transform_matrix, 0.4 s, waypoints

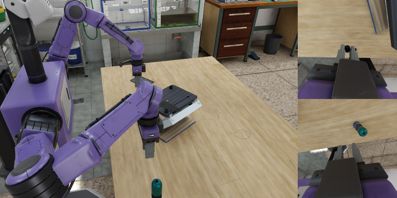R 402 -298 263, 0 0 -100, 0 -100 0, 30. L 468 293 181, -1 0 -100, -18 -98 0, 18. Base. Camera 292 -844 827, 17 82 -55, 98 -22 -1
right matrix: 1.000 0.002 0.002 0.402 0.002 -1.000 0.005 -0.298 0.002 -0.005 -1.000 0.263; gripper: 0.030
left matrix: 0.984 -0.175 -0.006 0.468 -0.175 -0.984 0.003 0.293 -0.006 -0.002 -1.000 0.181; gripper: 0.018
base: 0.000 0.000 0.000

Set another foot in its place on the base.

right matrix: 1.000 0.002 0.002 0.402 0.002 -1.000 0.006 -0.298 0.002 -0.006 -1.000 0.263
left matrix: 0.926 -0.376 -0.008 0.502 -0.376 -0.926 0.000 0.184 -0.007 0.003 -1.000 0.212; gripper: 0.012
